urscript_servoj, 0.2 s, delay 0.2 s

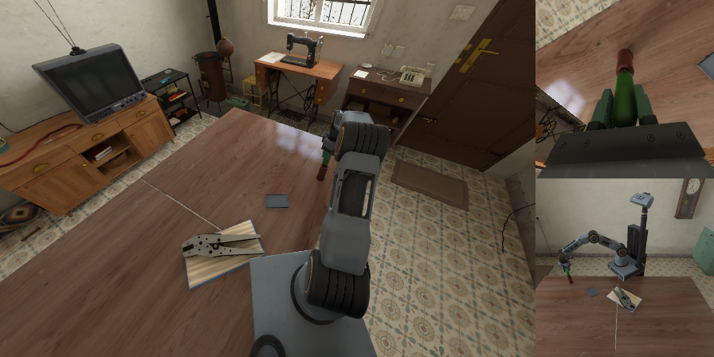R joints 22 49 70 1 59 -61, 591 -216 180, 1 0 -100, -63 78 -1, 31. Torso joints 518. Base. Camera 15 156 779, 61 -8 -78, -13 -99 0
servoj([0.3923, 0.8520, 1.2297, 0.0203, 1.0366, -1.0698])
rq_move(172)
set_torso([0.518])
set_base([0.000, 0.000, 0.0000])

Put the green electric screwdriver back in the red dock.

servoj([0.3910, 0.8579, 1.2283, 0.0099, 1.0450, -1.0590])
rq_move(255)
